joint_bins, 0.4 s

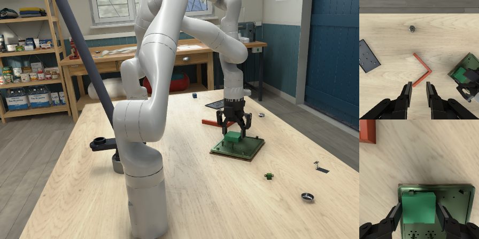R joints 69 53 36 84 -35 55 26, 419 85 802, 0 0 -100, 76 -65 0, 66. L joints 41 25 53 100 -23 65 19, 477 300 981, 0 -1 -100, 0 -100 1, 29. Camera 71 -945 1265, 12 93 -34, 99 -16 -7

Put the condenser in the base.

128 123 130 127 132 133 126 196 107 133 109 118 110 143 157 131
